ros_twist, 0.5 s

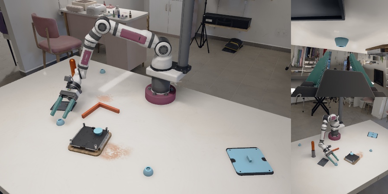R 458 -281 809, 87 23 -44, -26 97 -1, 54. Camera 973 529 1455, -71 -46 -53, -54 84 0

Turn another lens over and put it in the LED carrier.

twist: {linear: {x: 0.000, y: 0.000, z: -0.024}, angular: {x: 0.02, y: 0.00, z: -0.02}}
gripper: {position: 0.054}
